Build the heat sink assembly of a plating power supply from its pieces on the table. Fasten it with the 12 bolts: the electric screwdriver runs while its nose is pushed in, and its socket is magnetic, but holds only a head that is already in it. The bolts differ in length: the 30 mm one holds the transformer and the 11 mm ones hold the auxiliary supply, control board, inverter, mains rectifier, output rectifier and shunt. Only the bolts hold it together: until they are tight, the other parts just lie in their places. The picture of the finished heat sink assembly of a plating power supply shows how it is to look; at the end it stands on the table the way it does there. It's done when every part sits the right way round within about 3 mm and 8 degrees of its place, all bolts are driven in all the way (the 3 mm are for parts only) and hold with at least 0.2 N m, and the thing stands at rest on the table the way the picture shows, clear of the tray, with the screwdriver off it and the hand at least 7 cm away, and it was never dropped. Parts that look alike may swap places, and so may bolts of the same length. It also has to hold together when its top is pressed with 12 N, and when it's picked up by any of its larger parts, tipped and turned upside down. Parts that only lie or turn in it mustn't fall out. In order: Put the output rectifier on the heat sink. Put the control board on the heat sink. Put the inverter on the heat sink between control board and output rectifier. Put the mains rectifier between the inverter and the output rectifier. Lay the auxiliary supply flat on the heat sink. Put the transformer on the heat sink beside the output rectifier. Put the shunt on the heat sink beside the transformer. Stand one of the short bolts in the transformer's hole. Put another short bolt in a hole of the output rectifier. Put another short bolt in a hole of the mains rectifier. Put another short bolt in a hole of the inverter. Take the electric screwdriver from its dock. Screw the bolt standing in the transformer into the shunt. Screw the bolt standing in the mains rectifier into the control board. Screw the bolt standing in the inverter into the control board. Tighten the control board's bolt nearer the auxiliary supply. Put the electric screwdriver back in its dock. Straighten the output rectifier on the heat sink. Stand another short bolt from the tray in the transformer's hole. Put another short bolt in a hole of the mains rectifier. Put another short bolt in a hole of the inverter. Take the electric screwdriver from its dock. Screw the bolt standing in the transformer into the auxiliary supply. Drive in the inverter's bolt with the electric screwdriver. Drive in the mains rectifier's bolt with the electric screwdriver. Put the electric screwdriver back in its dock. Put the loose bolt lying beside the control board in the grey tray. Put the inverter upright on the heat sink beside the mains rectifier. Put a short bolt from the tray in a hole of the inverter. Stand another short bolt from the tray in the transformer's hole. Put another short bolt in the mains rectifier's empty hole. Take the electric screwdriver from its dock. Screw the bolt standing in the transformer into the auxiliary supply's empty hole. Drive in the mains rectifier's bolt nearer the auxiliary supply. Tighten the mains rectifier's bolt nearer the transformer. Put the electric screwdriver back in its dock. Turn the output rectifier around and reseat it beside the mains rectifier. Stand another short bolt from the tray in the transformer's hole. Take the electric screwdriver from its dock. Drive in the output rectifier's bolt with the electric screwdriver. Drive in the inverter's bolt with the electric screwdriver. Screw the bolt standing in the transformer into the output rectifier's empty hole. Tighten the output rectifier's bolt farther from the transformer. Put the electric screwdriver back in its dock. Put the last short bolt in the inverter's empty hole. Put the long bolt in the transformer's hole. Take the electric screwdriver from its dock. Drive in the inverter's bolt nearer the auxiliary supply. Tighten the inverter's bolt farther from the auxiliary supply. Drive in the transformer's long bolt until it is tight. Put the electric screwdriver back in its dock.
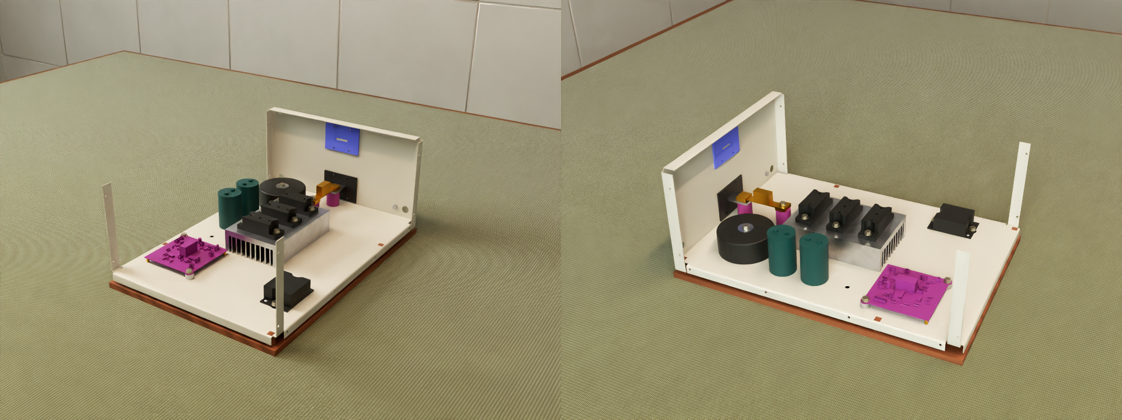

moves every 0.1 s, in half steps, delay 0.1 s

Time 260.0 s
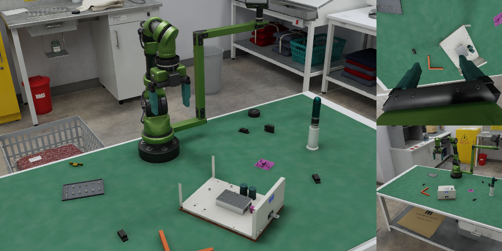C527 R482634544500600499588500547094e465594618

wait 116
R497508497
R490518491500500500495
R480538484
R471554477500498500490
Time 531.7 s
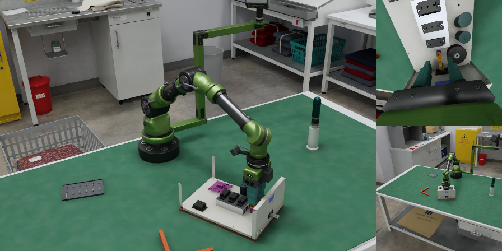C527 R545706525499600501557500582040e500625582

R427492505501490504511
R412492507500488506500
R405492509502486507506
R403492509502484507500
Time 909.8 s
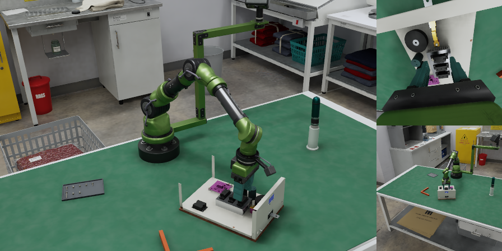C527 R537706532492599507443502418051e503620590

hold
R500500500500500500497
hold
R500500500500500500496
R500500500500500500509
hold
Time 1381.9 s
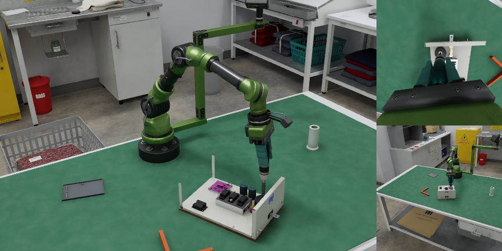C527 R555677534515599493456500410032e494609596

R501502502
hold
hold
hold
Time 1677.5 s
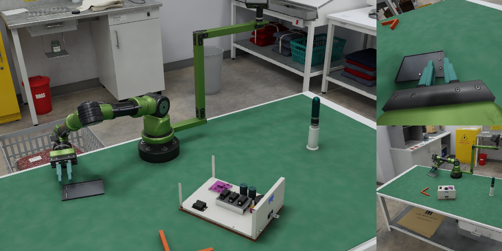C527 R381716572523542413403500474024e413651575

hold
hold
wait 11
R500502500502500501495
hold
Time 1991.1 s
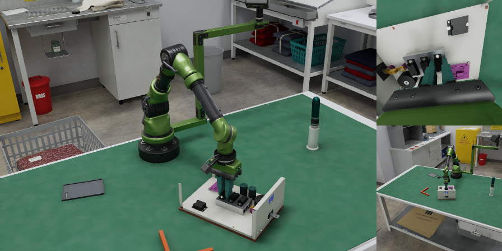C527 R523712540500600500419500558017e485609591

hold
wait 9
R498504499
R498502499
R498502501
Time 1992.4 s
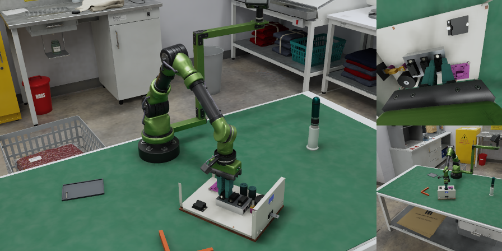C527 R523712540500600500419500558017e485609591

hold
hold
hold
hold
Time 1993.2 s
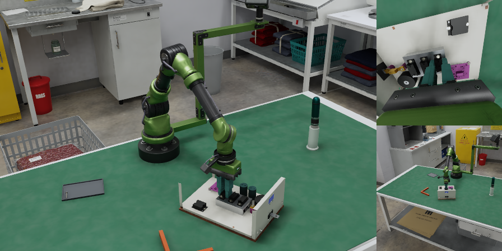C527 R523712540501600500419501558017e485608591

Re493500496
hold
hold
hold
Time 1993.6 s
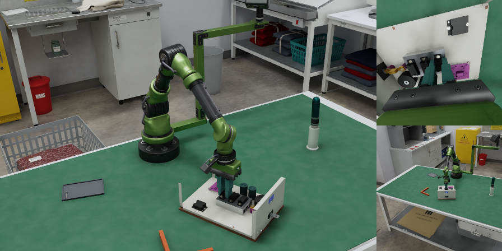C527 R523712540501600500419501558017e484608590

hold
hold
hold
hold
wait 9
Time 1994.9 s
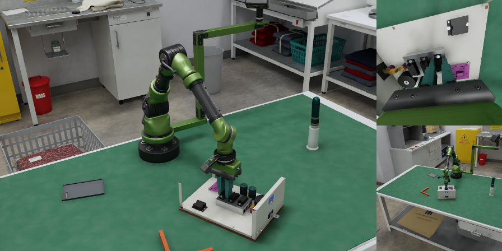C527 R523712540501600500419501558017e484608590

hold
hold
hold
hold
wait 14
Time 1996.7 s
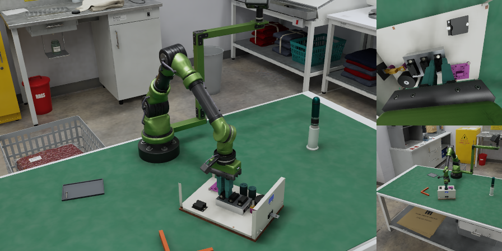C527 R523712540501600500419501558017e484608590

hold
hold
hold
hold
hold
hold
hold
hold
hold
hold
hold
hold
hold
hold
hold
hold
hold
hold
hold
hold
hold
R498502499
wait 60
R498504499
hold
R499504498
hold
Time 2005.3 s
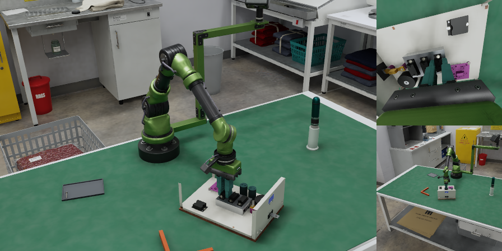C527 R523712540501600500419501558017e484609590

R499502498
hold
hold
hold
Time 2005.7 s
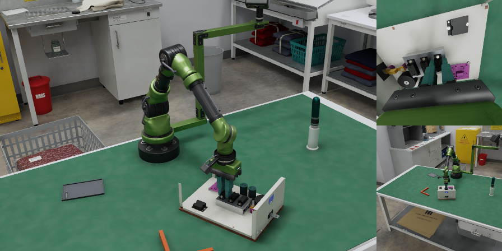C527 R523712540500600500419500558017e484609590

hold
hold
Re488502490
hold
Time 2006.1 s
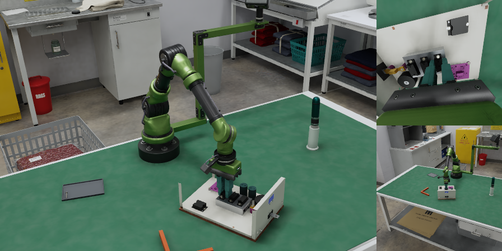C527 R523712540500600500419500558017e484609590

hold
hold
hold
hold
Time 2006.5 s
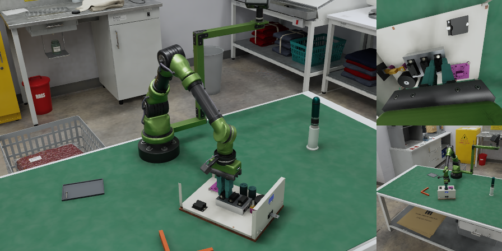C527 R523712540501600500419500558017e483609589

hold
hold
hold
hold
hold
hold
hold
hold
hold
hold
hold
hold
hold
hold
hold
hold
hold
hold
hold
hold
hold
hold
hold
hold
hold
hold
hold
hold
hold
hold
hold
hold
hold
hold
hold
hold
hold
hold
hold
hold
hold
hold
hold
hold
hold
hold
hold
hold
hold
hold
hold
hold
R501502498
hold
R501500498
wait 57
R501500498500500500496
R501500498500500500509
R501500498498500499514
R501500498498500499505
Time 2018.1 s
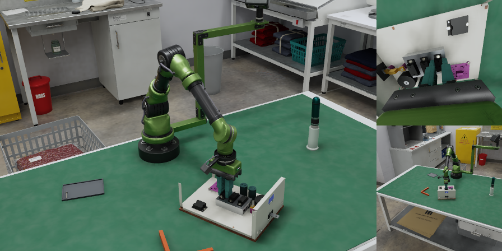C527 R523712540500600501419500558017e483609589

hold
hold
R500498500
R500492500
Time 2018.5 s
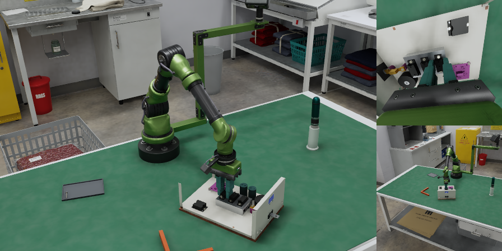C527 R523712540500600500419501558022e483609589

R500482500
R500470500
R502468501
R502476501
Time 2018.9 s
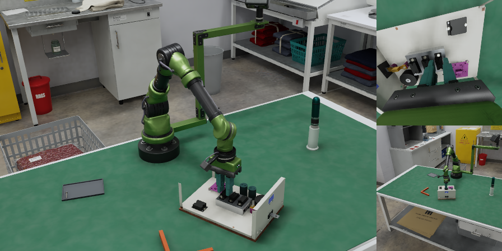C527 R523709540501600500419501558022e482608590

R500484500500500500518
hold
hold
hold
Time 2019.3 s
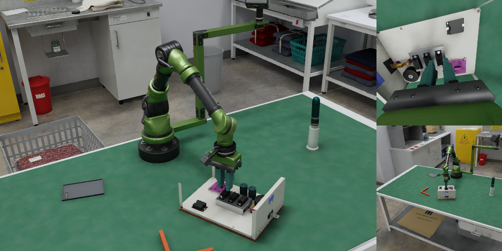C527 R523705540501600500419501558022e481606592

hold
hold
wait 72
R498500499500502500500
R494498500499506502500
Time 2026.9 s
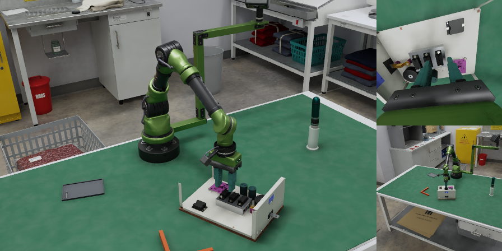C527 R523705540500600500419501558040e481606592

R485496502499516504500
R478494504497524503500
R471494506496530505500
R467494507496534507500
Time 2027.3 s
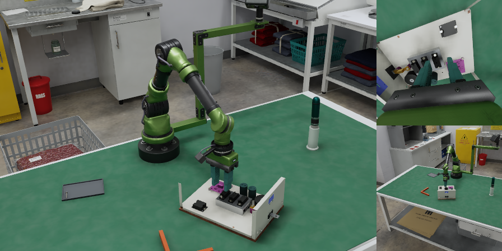C527 R519704541498600498427500569040e481605594

R463494506496538507500
R465492506496538507500
R465492506496536507500
R465492506496536507500
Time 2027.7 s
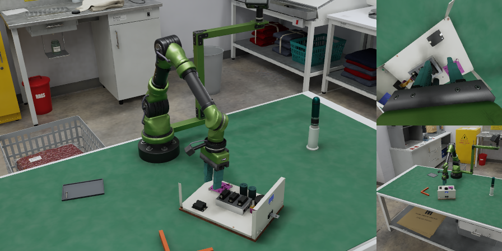C527 R512703542492600496449499586040e480603598

R464494508496538507500
R464492508496538507500
R464492508498536508495
R464494508500536506500
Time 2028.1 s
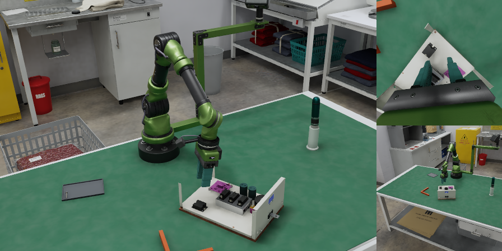C527 R504701544486599496474500597040e479601601

R462494507500538506495
R464494508502538509500
R464494508502536509500
R466494509502536509500
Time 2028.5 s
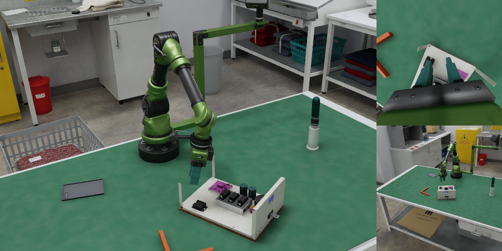C527 R496699545481598501502499600035e478600602

R464494510502536509500
R466494511500536508500
R466496511500538508503
R464496508502538507500
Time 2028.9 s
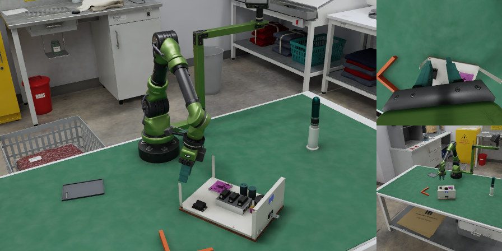C527 R489698548476597507529500596035e478600603

R461494505504536507500
R457494504504536507496
R457496504505536506500
R458496502507538506500
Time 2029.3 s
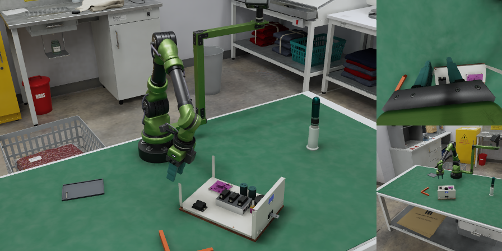C527 R480697549474595517554500584038e477600602

R458498502507538506504
R456498501505536506500
R457498504505536506496
R458496502507536506500
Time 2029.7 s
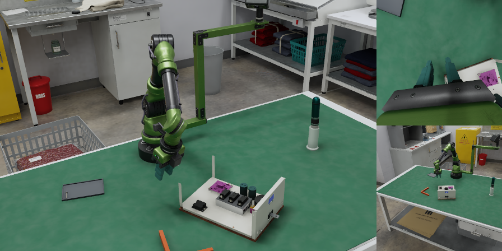C527 R471697550477593527575499566028e475601599

R460496502507536506500
R460496502507538504500
R465496504508538502500
R470496503508536502500
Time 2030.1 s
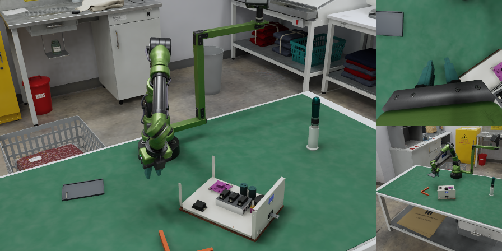C527 R462696550483591538590499543028e474603595

R472496502508536502500
R474498503508536502500
R474500505508538502500
R474500505508538500500
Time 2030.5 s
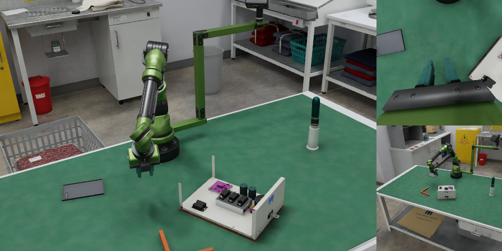C527 R456695551493588546599499517028e471605591

R474498503506536500500
R474498503506536502500
R474500503508536500496
R474500503509536498500
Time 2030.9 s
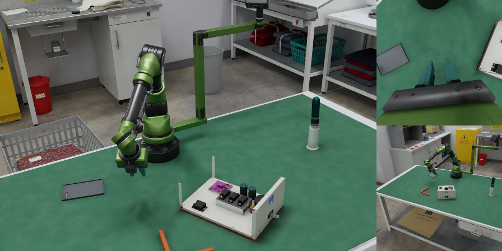C527 R451695552506586551599499489028e468607587

R475500505507538498500
R477498508507538498500
R479498508507536496500
R479500508507536496500
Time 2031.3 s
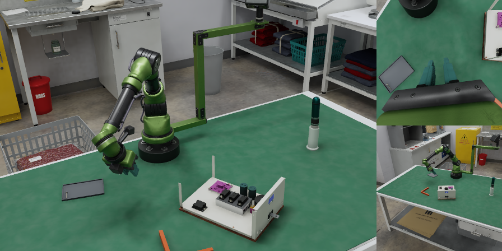C527 R445695553522583552593499462024e463609584

R477500508506538495500
R475498507506536495500
R475498505507536496500
R476500503507538496500
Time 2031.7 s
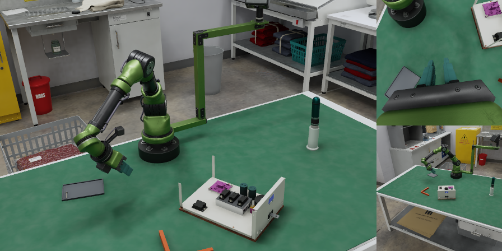C527 R441694555539579548579498439024e458610582

R477500506506538495500
R477500508506536495500
R477500508504536495500
R477502508504536493500
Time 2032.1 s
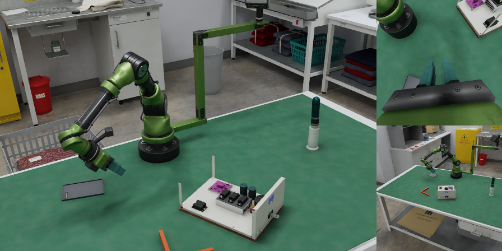C527 R436694556553575538559499419024e453612581

R475504507502536492500
R475504505502538492500
R475504505502538492500
R475504507502536492500
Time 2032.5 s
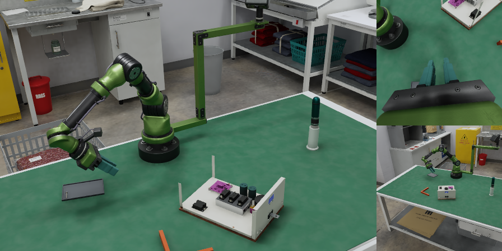C527 R430695557566571523534498406024e447613581

R477504508502536492500
R475504507502536492500
R471506506502536494500
R469508505502538494500
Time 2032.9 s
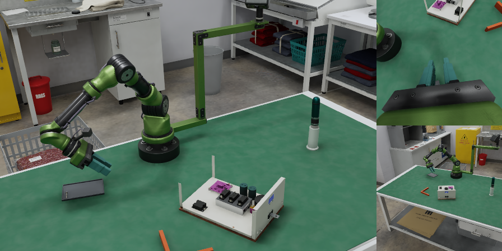C527 R425696559574567505508499400024e442614582

R469510505500538494500
R467508507498536493500
R464508508498536493500
R465510506496538493500e475514499
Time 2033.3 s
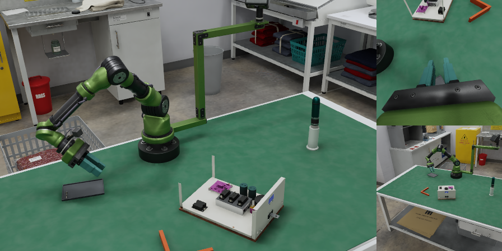C527 R418698560576563484480499402024e436616583

R465512506496538493500
R462512507498536493500e478522491
R460510507498536493500e479526487
R461510505498536493500
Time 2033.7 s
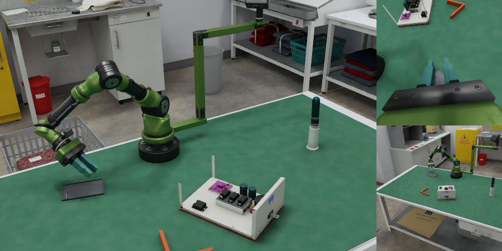C527 R410700562572559462454499411024e431619582

R461512505496538493500e481528486
R461514505495538494500
R461516503495536496500
R460518501493536496500
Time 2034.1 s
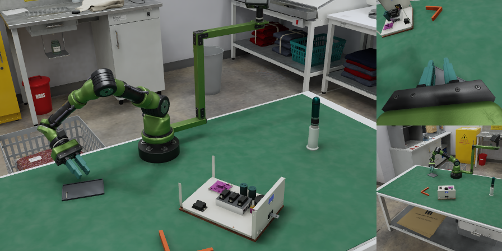C527 R402703562561554442431499427024e427625579

R462520501493538496500
R464520502493538496500e484530489
R462520501493538496500
R460520501495536496500
